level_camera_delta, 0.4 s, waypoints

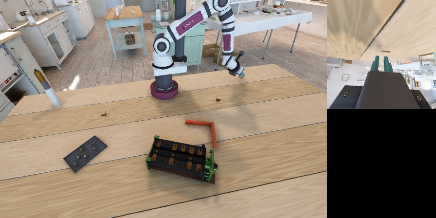R 487 499 873, 65 61 45, -57 -1 82, 14. Camera 539, -3 66 75, 100 4 0

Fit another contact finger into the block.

R520519514500500500500
